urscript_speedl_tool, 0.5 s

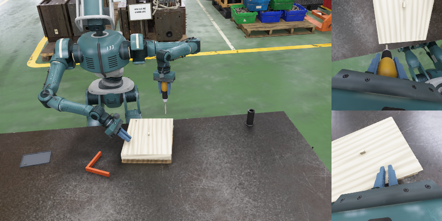R -237 954 1198, 69 70 -15, -21 0 -98, 10. L -39 801 1409, -1 100 -2, -94 0 35, 36. Base. Camera 1035, -2 55 84, 100 4 0

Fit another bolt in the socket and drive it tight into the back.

speedl(in_tool([0.000, 0.000, 0.000, 0.00, 0.00, 0.00]), a=5) # right
rq_move(232) # right
speedl(in_tool([0.004, -0.008, 0.017, 0.00, 0.00, 0.00]), a=5) # left
rq_move(255) # left
set_base([0.000, 0.000, 0.000])
